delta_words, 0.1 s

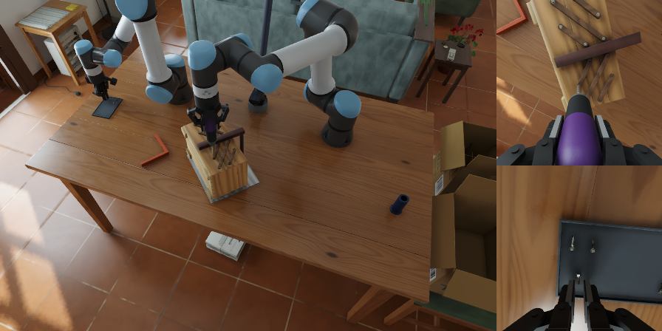R -731 1132 1303, 0 100 0, -15 0 -99, 10. L -124 801 773, 0 100 0, 98 0 18, 35. Camera 1169, 0 80 60, 100 0 0

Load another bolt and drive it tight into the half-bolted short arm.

R down 5 tipaway 0 L right 0 tipaway 0 close 10
